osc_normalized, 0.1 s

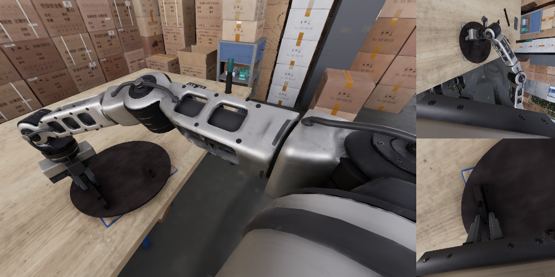R 567 -19 38, -1 0 -100, 8 -100 0, 16. L 402 150 382, 20 -68 -70, -16 -73 67, 34. Base. Head -46 40. Camera 99 -61 460, 53 -55 -64, -72 -70 0

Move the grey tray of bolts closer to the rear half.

[0.000, 0.000, 0.012, 0.000, 0.000, 0.000, 0.71, 0.000, 0.000, 0.000, 0.000, 0.000, 0.000, 0.39, 0.000, 0.000, 0.000, 0.000, 0.000]
